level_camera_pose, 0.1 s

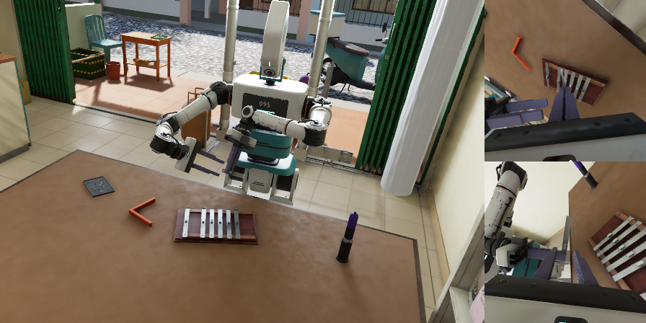R -31 720 1313, 83 47 28, -29 81 -51, 42. L 12 761 1363, -28 81 -51, 83 47 29, 3. Base. Camera 1703, 4 46 89, 100 -9 0
R492680578583547528471581449042 L503690591472581449583547529003 B500500500

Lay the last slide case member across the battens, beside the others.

R498683580583547528471581449035 L503690591472581449583547529000
